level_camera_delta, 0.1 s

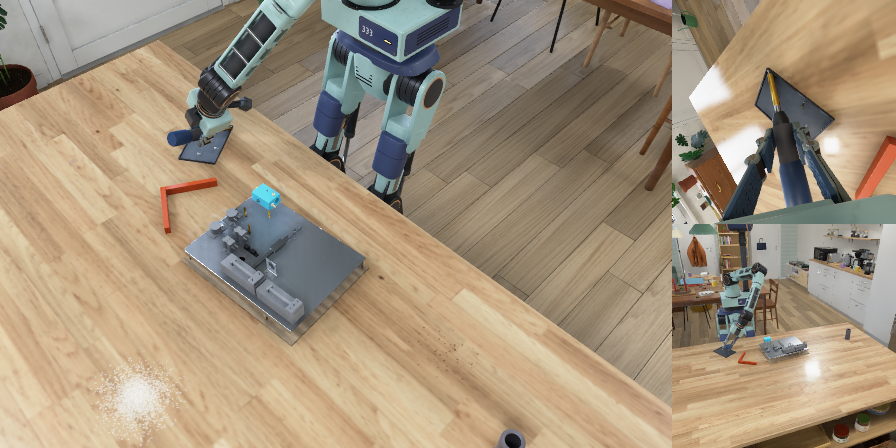R -340 944 1116, -37 82 44, 47 57 -67, 29. Base. Camera 1765, 0 75 66, 100 0 0

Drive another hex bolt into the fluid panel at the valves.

R503500499500497500471 B500500500
